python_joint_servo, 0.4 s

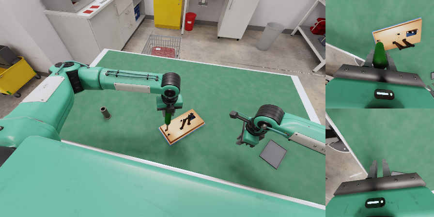R joints 62 61 -87 123 -113 80 -14, 440 -278 174, 0 0 -100, 98 -22 0, 15. L joints 71 30 -89 113 69 -89 102, 483 74 213, 4 2 -100, 34 -94 0, 33. Torso joints 755. Base. Camera 125 16 775, 56 14 -82, 23 -97 0
right.servo_j([1.082, 1.072, -1.510, 2.144, -1.976, 1.389, -0.251])
right.gripper.move(0.015)
left.servo_j([1.234, 0.532, -1.549, 1.970, 1.208, -1.558, 1.788])
left.gripper.move(0.033)
torso.move(0.755)
base.move(0.000, 0.000, 0.000)

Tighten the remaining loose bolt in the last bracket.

left.servo_j([1.231, 0.532, -1.552, 1.968, 1.205, -1.556, 1.788])
left.gripper.move(0.023)
